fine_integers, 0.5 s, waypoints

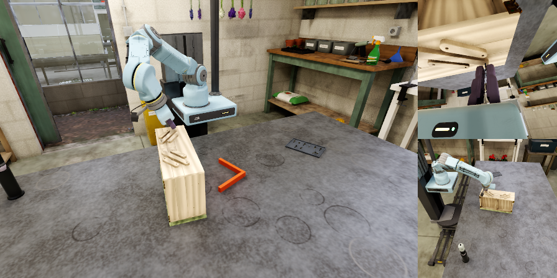R 569 -284 200, -7 42 -90, -100 3 9, 5. Base. Camera 1268 -449 521, -81 35 -48, 41 91 -2
56934,-28442,19978,-19569,20600,5280,535,0,0,0

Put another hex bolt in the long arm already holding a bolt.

56902,-28322,19872,-19566,20599,5282,27,4,60,0
